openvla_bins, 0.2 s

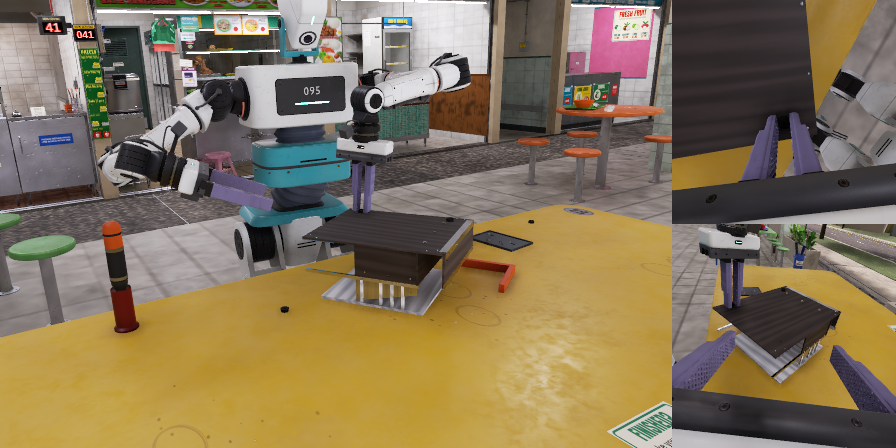R -152 -58 1119, 92 25 29, 22 27 -94, 128. L 64 -44 1334, -3 94 33, -90 -17 41, 16. Base. Camera 500, -4 -96 -29

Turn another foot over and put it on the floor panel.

128 128 128 128 128 128 255 128 130 128 128 128 129 54 128 128 128
